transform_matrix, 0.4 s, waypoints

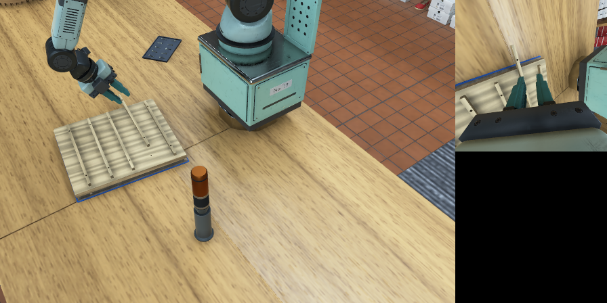R 332 -194 89, -55 7 -83, -82 11 56, 24. Camera 645 818 912, -39 -57 -73, -82 57 -1
matrix: -0.131 -0.822 -0.554 0.332 -0.991 0.107 0.074 -0.194 -0.002 0.559 -0.829 0.089; gripper: 0.024

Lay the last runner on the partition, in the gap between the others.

matrix: -0.130 -0.983 -0.129 0.329 -0.992 0.128 0.020 -0.150 -0.004 0.131 -0.991 0.083
